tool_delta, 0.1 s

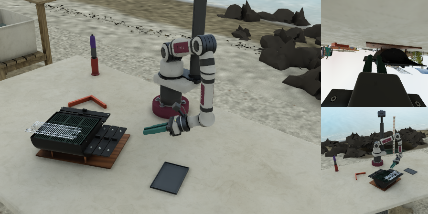R -44 786 1217, -93 33 15, -16 0 -99, 10. Camera 839, 1 49 87, 100 -1 0

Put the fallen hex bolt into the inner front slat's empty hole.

R511497504501501500500
